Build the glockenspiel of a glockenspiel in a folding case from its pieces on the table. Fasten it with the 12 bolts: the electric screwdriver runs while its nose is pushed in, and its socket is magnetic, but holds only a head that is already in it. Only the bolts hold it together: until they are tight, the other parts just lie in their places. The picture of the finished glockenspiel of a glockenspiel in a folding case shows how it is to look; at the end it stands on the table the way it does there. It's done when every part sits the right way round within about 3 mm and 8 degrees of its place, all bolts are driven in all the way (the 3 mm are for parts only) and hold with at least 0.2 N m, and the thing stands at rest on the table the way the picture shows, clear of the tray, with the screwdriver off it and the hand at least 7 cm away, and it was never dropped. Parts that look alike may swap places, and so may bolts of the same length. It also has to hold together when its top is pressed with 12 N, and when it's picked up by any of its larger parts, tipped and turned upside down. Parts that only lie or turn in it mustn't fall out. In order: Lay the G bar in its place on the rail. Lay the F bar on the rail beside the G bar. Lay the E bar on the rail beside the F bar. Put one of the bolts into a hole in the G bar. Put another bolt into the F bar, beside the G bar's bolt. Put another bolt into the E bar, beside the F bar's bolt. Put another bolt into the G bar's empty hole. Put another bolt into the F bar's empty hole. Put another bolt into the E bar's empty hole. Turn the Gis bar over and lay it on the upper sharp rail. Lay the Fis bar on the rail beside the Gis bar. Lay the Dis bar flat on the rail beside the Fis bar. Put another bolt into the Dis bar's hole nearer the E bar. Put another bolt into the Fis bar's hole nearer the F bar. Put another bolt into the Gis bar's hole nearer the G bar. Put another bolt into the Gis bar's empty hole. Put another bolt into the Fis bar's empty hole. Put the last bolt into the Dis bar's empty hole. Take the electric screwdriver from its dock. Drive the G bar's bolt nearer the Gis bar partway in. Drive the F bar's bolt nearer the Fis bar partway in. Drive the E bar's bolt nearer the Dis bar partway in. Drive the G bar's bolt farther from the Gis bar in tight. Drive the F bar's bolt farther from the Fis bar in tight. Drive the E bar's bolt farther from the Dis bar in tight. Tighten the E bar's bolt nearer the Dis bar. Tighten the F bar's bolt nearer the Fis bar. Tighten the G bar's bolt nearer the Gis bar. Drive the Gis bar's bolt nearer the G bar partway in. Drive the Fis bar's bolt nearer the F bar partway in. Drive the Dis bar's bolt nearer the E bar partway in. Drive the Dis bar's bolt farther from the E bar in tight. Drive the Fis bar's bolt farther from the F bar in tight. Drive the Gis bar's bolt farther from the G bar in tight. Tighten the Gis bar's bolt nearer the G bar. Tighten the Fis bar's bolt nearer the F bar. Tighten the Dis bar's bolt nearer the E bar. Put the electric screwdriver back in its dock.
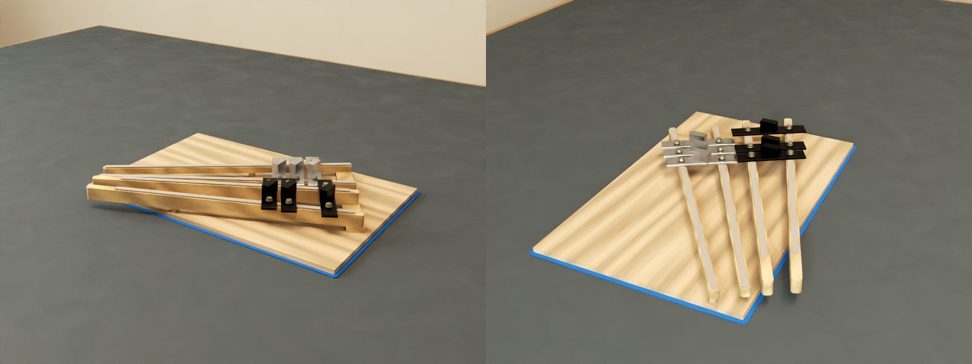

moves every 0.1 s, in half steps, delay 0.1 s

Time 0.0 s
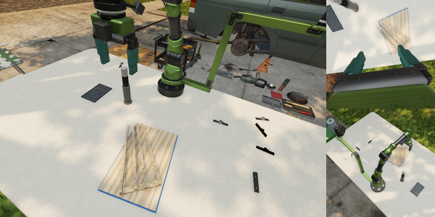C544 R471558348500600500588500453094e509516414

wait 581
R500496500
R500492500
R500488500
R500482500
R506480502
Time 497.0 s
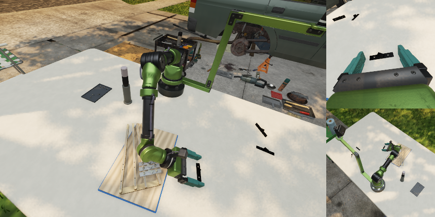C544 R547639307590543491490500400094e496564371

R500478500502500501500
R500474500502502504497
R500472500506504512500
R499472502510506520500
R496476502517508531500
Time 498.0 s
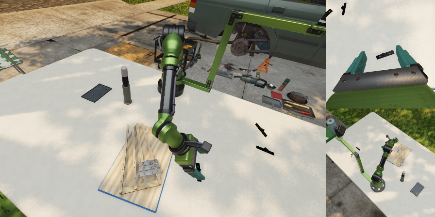C544 R545627307563578493473513404085e514541378

R492502504518522552500
R493508505515524552497
R495516503511524547500
R496520502508520542497
R496522502507516533500
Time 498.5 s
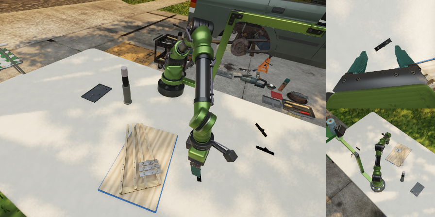C544 R543627308519598497448508415079e534538381

R498520503504512524497
R499516502503506512500
R499512502502502504497
R500506500
R500502500500500500497
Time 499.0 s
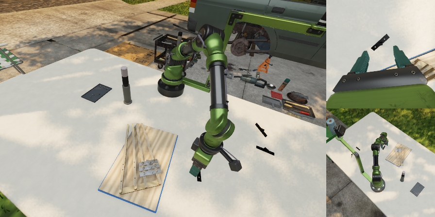C544 R543632309500600500440500420070e543542380

hold
R500500500500500500497
hold
R500500500500500500497
hold
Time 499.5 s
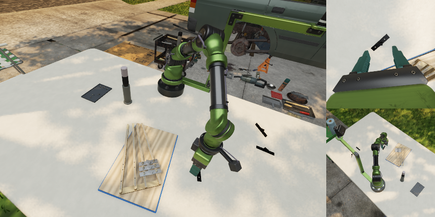C544 R543632309500600500440500420064e543542379

R500500500500500500497
hold
R500500500500500500497
hold
R500500500500500500497
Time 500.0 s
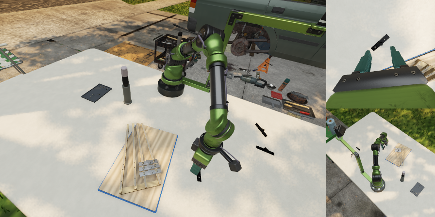C544 R543632309500600500440500420055e543542379

hold
R500500500500500500497
hold
R500500500500500500497
hold
